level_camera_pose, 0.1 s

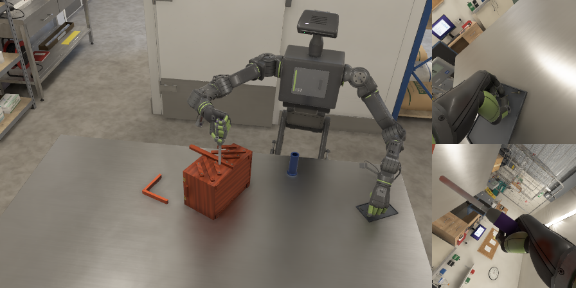R 20 923 1261, -10 11 -99, 99 9 -9, 0, tips 35 63 103, 20 37 69, 6 36 68, -9 33 64, -22 38 54. L 666 1331 1297, -12 99 0, 36 4 93, 0, tips 18 -36 106, 18 -59 108, 6 -44 74, -10 -40 66, -21 -39 59. Base. Camera 2090, 1 60 80, 100 -1 0
R505731565490511401599509491000t500500500i500500500m500500500r500500500l500500500 L667833574488599500536504593000t500500500i500500500m500500500r500500500l500500500 B500500500

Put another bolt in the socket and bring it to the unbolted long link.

R505731565490512401599509491000t499502499i501508489m500508490r499511489 L666833574488599500536504593000t500497498i501504498m500500499r500500498l500500499
